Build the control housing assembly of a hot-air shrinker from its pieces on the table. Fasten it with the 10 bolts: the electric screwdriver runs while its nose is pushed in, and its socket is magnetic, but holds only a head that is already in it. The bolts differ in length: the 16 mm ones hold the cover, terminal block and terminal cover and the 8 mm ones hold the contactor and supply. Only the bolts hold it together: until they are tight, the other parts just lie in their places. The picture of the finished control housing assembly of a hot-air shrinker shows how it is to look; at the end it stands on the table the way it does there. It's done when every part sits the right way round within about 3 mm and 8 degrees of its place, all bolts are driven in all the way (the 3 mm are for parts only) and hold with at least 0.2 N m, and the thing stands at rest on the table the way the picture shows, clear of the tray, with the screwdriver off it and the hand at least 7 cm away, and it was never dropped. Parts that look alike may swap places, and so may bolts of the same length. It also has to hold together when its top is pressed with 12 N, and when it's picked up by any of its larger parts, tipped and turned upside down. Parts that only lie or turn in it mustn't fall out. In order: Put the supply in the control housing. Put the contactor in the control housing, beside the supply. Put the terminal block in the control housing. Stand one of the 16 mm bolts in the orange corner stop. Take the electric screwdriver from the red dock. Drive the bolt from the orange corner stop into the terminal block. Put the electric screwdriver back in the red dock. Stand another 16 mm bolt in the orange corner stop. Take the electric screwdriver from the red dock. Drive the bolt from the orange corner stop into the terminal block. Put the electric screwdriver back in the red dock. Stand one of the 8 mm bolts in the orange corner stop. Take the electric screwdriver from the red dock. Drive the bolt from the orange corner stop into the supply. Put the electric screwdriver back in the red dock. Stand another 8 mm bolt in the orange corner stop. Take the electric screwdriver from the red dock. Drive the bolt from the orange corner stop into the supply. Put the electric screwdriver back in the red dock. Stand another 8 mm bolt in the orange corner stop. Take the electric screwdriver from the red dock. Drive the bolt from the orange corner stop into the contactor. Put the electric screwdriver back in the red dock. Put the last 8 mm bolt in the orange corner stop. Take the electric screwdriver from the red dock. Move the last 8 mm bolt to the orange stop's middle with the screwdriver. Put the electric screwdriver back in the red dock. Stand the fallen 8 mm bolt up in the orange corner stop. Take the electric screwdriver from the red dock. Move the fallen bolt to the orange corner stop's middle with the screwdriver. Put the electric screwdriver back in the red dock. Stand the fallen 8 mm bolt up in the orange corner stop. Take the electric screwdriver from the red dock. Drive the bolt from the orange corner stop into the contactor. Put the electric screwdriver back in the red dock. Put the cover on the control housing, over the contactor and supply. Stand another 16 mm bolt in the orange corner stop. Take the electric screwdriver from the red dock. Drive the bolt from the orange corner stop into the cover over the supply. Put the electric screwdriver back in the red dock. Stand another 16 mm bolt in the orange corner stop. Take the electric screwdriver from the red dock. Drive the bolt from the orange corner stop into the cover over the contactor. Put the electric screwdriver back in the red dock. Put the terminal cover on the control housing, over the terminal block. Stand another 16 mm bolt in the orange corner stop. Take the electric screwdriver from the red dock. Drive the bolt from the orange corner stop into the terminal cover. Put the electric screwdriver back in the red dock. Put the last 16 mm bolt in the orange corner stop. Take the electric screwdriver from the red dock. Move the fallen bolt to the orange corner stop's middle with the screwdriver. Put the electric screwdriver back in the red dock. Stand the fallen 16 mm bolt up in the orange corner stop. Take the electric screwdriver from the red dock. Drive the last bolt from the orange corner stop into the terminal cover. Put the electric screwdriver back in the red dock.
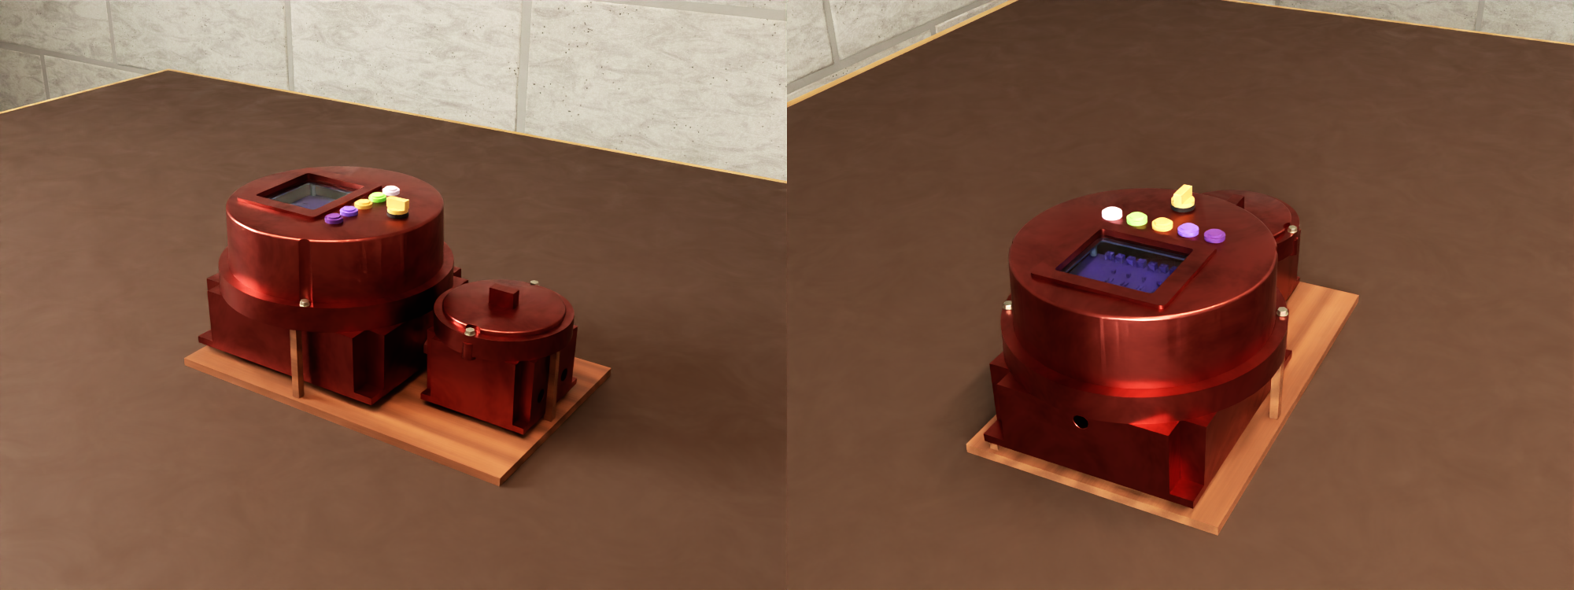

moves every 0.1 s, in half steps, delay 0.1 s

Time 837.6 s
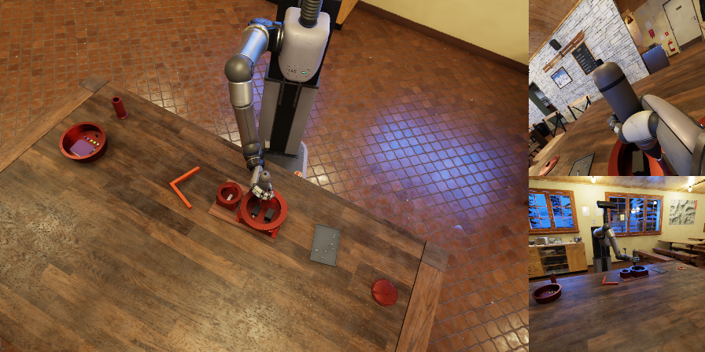C558 R532751384577514438438498422000t513544600i518546604m503543602r489542601e499680453

hold
Rt506517491
Rr500499500
hold
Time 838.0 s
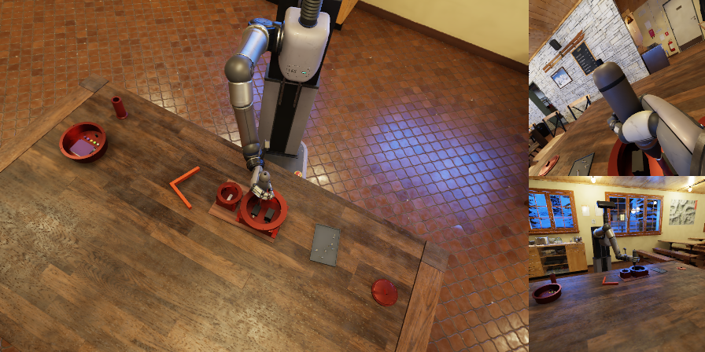C558 R532751384577514438438498422000t513543600i518546604m503543602r490543601e499680453

hold
hold
R501506502
hold
